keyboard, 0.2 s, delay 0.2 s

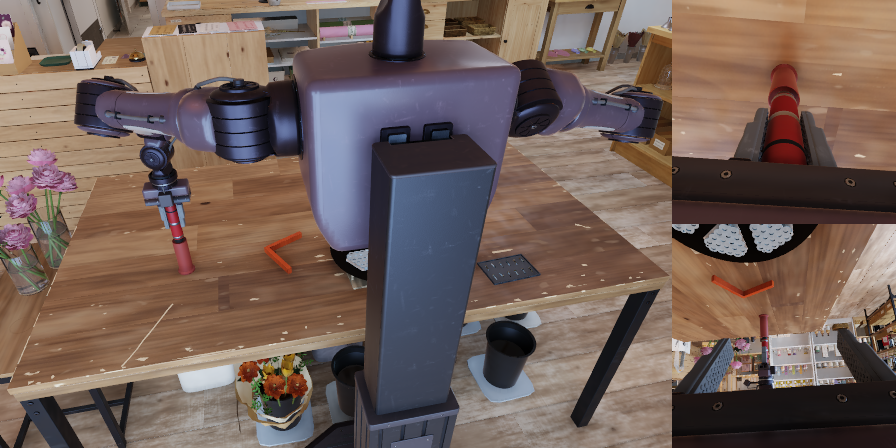R 188 603 1041, -75 65 -15, 20 0 -98, 100. L -445 716 1031, 0 100 -1, 98 0 20, 30. Base. Camera 1644, -1 58 82, 100 1 0

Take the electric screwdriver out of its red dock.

R> a2 f15 i6 q5 l2 z4 L> r21 x29
